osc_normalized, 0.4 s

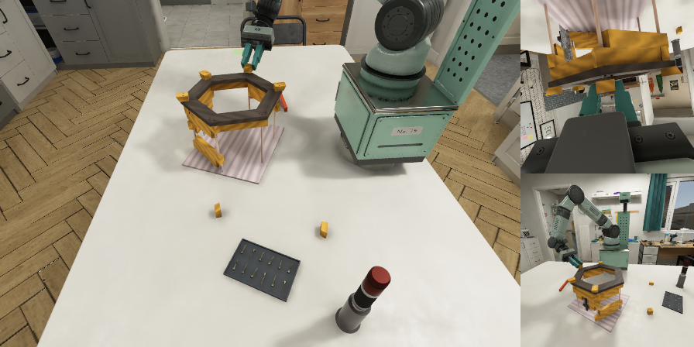R 375 -187 219, 34 80 -50, -92 39 0, 23. Camera 395 648 584, -4 -70 -72, -100 7 -1

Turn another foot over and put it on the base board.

[0.001, 0.007, -0.027, 0.000, 0.000, 0.014, 0.99]
